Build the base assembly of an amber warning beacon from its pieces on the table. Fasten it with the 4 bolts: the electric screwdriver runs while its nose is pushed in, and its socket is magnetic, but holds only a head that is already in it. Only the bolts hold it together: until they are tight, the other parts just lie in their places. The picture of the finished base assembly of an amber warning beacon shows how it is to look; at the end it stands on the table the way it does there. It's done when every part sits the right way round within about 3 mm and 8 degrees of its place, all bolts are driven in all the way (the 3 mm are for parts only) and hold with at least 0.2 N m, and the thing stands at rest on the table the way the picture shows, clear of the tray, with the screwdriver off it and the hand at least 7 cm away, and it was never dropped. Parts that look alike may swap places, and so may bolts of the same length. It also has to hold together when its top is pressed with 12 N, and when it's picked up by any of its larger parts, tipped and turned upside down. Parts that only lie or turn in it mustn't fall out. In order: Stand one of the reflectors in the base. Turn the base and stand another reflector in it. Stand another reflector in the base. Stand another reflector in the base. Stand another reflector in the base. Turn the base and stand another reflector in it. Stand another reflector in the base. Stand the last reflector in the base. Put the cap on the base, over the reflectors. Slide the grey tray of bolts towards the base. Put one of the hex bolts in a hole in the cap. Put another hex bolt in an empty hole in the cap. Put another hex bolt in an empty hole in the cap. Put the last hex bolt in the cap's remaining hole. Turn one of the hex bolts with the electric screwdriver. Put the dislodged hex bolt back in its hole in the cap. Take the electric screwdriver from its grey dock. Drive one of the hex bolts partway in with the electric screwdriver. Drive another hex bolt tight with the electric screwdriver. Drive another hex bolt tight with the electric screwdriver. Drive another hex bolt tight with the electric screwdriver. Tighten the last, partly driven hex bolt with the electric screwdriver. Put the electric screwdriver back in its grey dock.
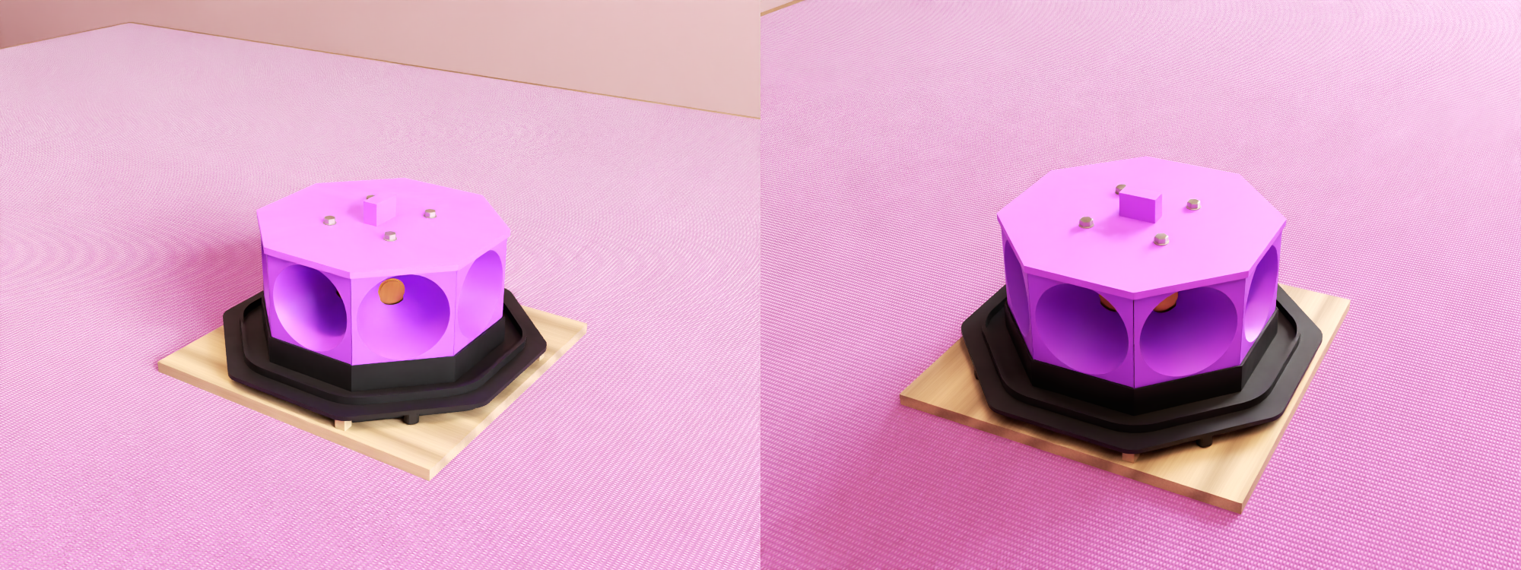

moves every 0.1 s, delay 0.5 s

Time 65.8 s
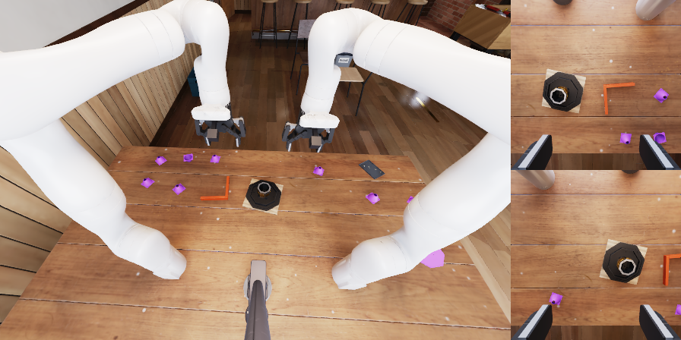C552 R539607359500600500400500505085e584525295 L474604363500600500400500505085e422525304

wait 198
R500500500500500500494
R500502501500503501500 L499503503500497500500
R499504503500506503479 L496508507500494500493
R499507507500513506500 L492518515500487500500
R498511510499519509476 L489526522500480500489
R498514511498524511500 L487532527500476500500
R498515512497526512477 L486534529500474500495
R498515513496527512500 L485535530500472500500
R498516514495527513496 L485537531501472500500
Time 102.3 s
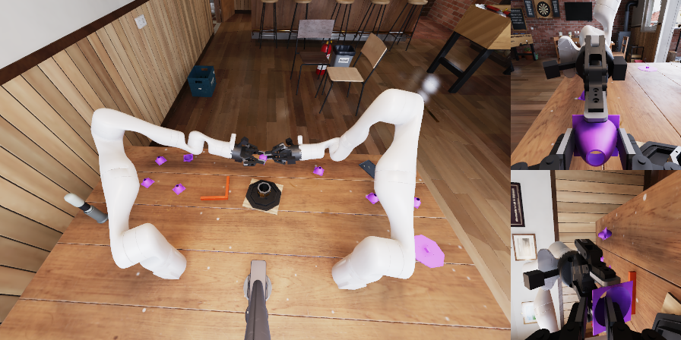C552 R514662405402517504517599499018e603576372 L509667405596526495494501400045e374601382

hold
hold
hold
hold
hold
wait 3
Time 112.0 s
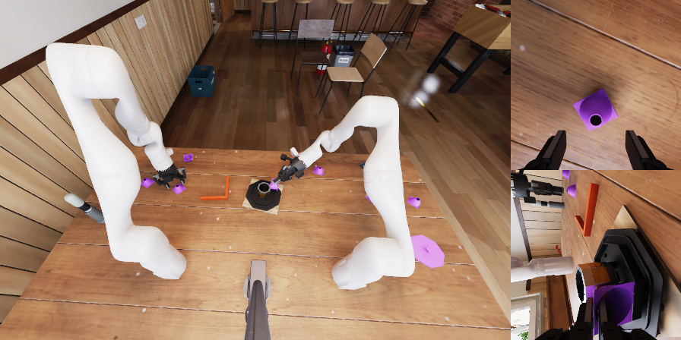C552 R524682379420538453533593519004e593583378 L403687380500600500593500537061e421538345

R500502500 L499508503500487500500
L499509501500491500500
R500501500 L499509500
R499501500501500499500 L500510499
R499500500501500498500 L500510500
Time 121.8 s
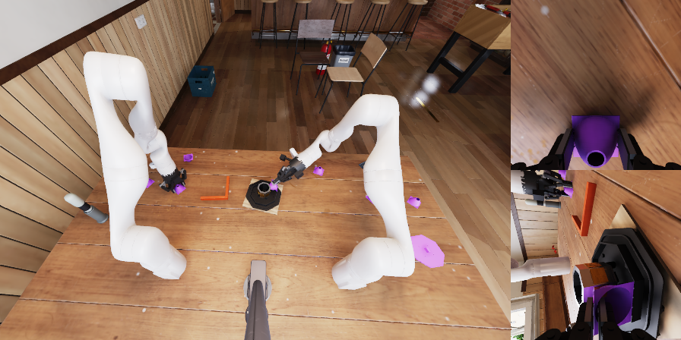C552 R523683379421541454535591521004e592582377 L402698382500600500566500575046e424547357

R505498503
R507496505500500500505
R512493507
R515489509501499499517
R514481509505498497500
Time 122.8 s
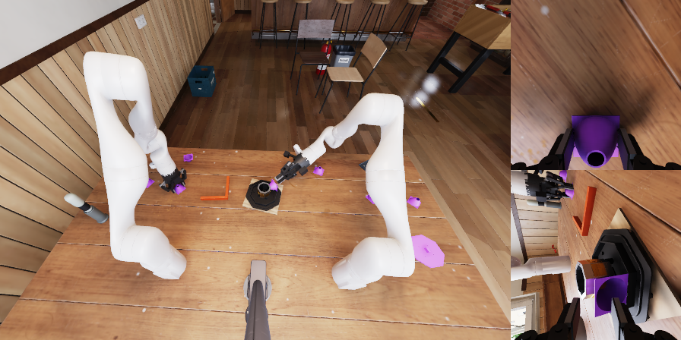C552 R529679382422542454536591523032e594580376 L402698382500600500566500575046e424547357

R484494490521488484500
R483501490521487483500
R484505490521486483500
R485505490520485482500
R484505490519484481500
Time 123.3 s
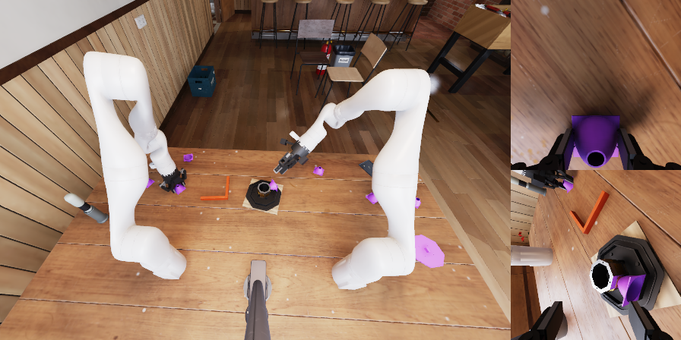C552 R526663380437568462545572553067e584555358 L402698382500600500566500575046e424547357

R484506490518484481500
R485507492516485481500
R486508493513487483500
R490513495509490487500
R495517497505494492500
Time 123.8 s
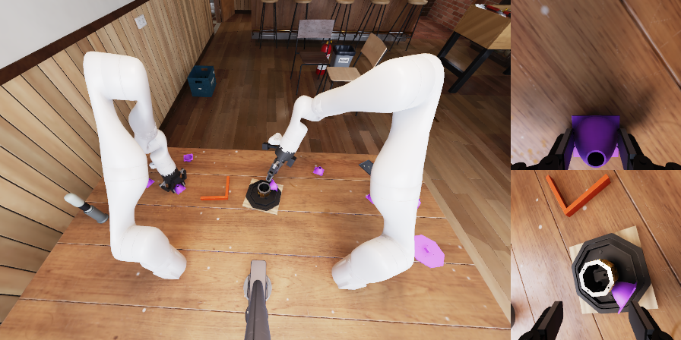C552 R517664375469593480543533584067e567540336 L402698382500600500566500575046e424547357

R498515499
R499509500
R500506500501500499500
hold
R500500500
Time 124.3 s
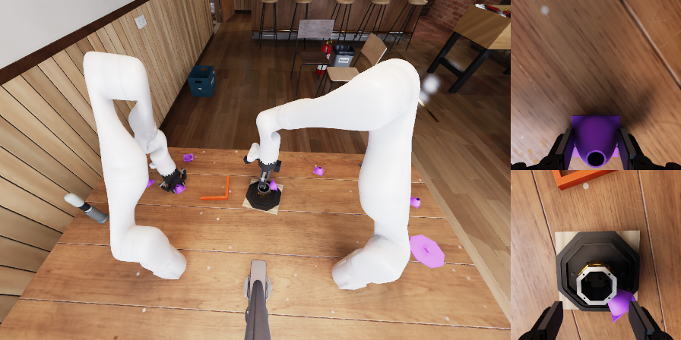C552 R510669371498600498527503596067e550539324 L402698382500600500566500575046e424547357

hold
hold
hold
hold
hold
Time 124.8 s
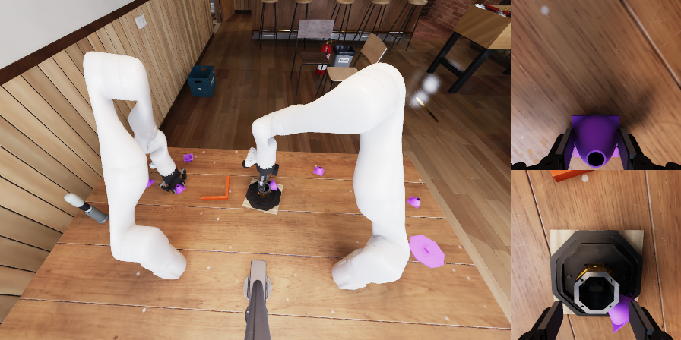C552 R510672371500600500526500597067e546541324 L402698382500600500566500575046e424547357

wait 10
R500501500
R500503500
R501507500
R501511500
R501513500
R500513500
R500511501
R500509501
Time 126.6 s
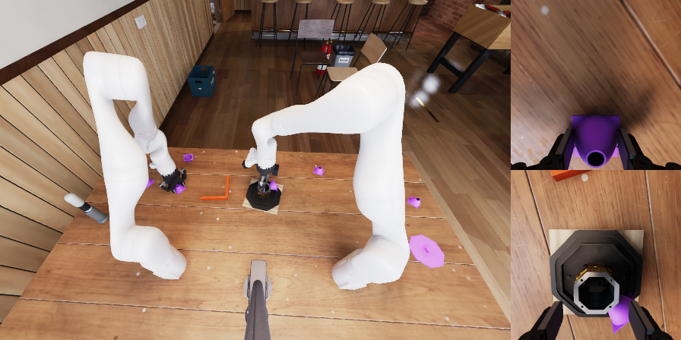C552 R510673371500600500526500597067e546541324 L402698382500600500566500575046e424547357

R500506501
R500504500
R500502500
hold
hold
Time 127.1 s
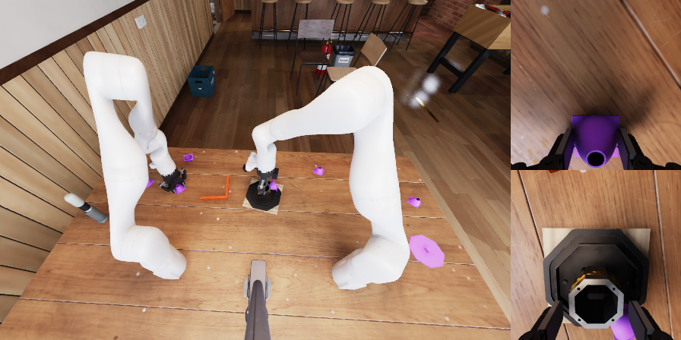C552 R510679372500600500526500597067e544543327 L402698382500600500566500575046e424547357

R500500500500501500460
R500500500500501500460
R500500500500500500460
R500500500500500500460
R500500500500500500490
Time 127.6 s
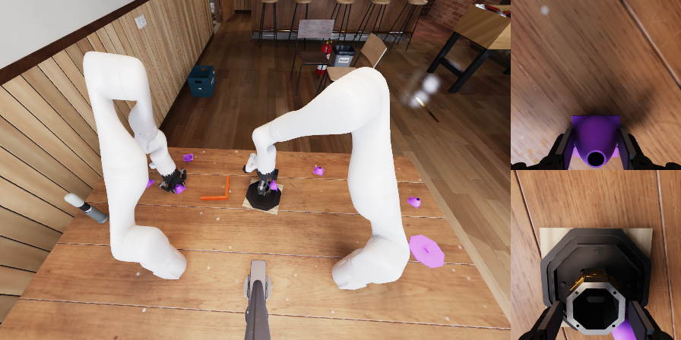C552 R510681372500600500526500597067e543544328 L402698382500600500566500575046e424547357

R500500500500500500490
R500500500500500500490
hold
hold
hold
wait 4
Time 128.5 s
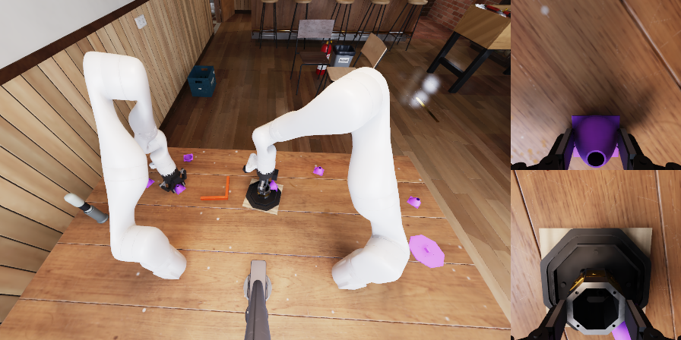C552 R510681371500600500527500596058e543544328 L402698382500600500566500575046e424547357

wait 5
R500500500500501500500
R500500499500504500500
R499499498500509500500
R498499496500514500500
R498499494500518500500e492499490
